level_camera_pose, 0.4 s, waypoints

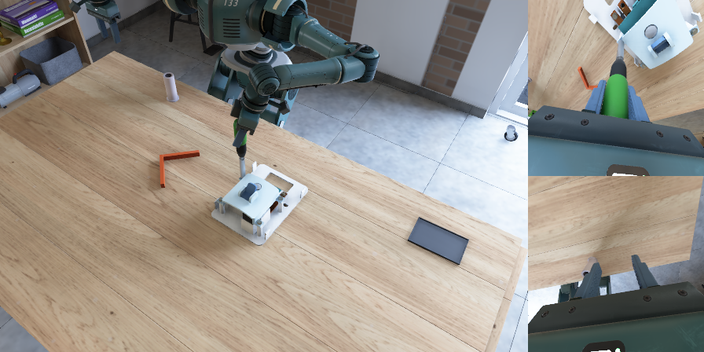R -523 761 1317, 1 100 0, -81 1 58, 53. L -69 794 849, -34 94 3, -9 0 -100, 34. Base. Camera 1027, 0 75 66, 100 0 0
R369690579501600500419501558053 L483698462466594503491500400034 B500500500

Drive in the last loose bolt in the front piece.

L483700462466594503491500400000
